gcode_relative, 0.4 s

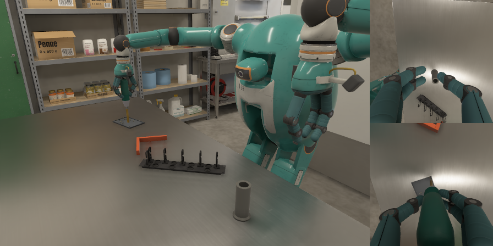R 481 -481 932, 2 -2 -100, 100 3 2, 26, tips 0 -22 144, 12 22 146, -12 21 146. L 425 433 1040, 0 0 -100, 100 0 0, 22, tips 0 20 145, 12 -19 147, -12 -18 146. Base. Camera 883 732 1259, -48 -80 -36, -85 52 -2

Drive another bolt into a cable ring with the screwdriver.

T1 G91 G1 X0.7 Y-6.7 Z-11.8 A0.0 B0.0 C0.0 S11.2
T2 G91 G1 X0.0 Y0.0 Z0.0 A0.0 B0.0 C0.0 S22.0
